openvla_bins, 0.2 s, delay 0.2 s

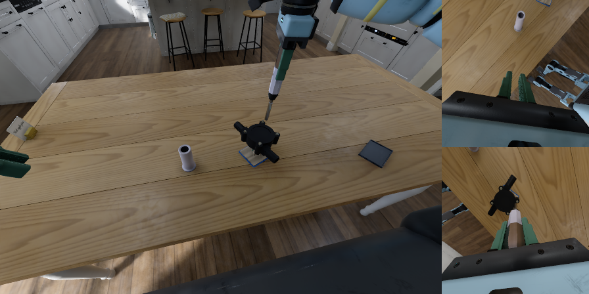R 150 -193 425, 0 64 77, 9 -77 64, 28. L -304 25 246, 32 37 88, 67 57 -48, 15. Base. Head -12 50. Camera 1255, 0 -64 -77

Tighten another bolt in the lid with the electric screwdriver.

127 128 129 128 128 128 1 128 128 128 128 128 128 35 128 128 128 128 128
